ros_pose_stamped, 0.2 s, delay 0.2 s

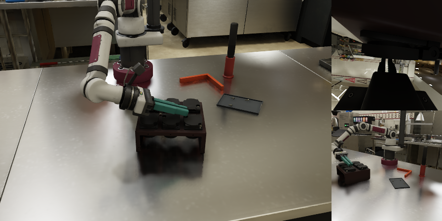R 517 74 111, 6 94 -34, -100 6 0, 6. Camera 1201 -133 531, -84 19 -51, 22 98 1
pose: {position: {x: 0.5169, y: 0.0740, z: 0.1107}, orientation: {x: -0.560, y: 0.596, z: 0.393, w: 0.420}}
gripper: {position: 0.0065}

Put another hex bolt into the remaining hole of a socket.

pose: {position: {x: 0.5188, y: 0.0752, z: 0.1097}, orientation: {x: -0.562, y: 0.594, z: 0.393, w: 0.420}}
gripper: {position: 0.0063}
